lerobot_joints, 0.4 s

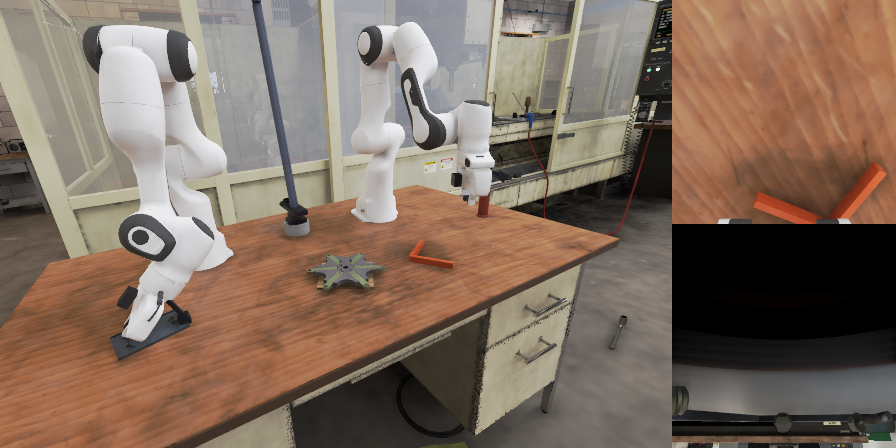R joints -3 21 -16 151 -96 38 -12, 385 -556 29, -3 -71 -71, 100 -4 0, 13. L joints -14 -5 8 152 1 33 -126, 480 402 170, 0 0 -100, 87 -49 0, 30. Camera 1143 -393 473, -84 42 -35, 47 88 -6
{"right_j1.pos": -3.2, "right_j2.pos": 20.8, "right_j3.pos": -15.5, "right_j4.pos": 150.9, "right_j5.pos": -96.1, "right_j6.pos": 38.0, "right_j7.pos": -11.9, "right_grip.pos": 17, "left_j1.pos": -13.7, "left_j2.pos": -4.8, "left_j3.pos": 8.2, "left_j4.pos": 152.0, "left_j5.pos": 1.2, "left_j6.pos": 32.7, "left_j7.pos": -125.8, "left_grip.pos": 38}

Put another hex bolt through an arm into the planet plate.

{"right_j1.pos": -1.7, "right_j2.pos": 22.6, "right_j3.pos": -17.2, "right_j4.pos": 149.9, "right_j5.pos": -96.9, "right_j6.pos": 37.0, "right_j7.pos": -10.6, "right_grip.pos": 17, "left_j1.pos": -13.7, "left_j2.pos": -4.8, "left_j3.pos": 8.2, "left_j4.pos": 152.0, "left_j5.pos": 1.2, "left_j6.pos": 32.7, "left_j7.pos": -125.8, "left_grip.pos": 38}
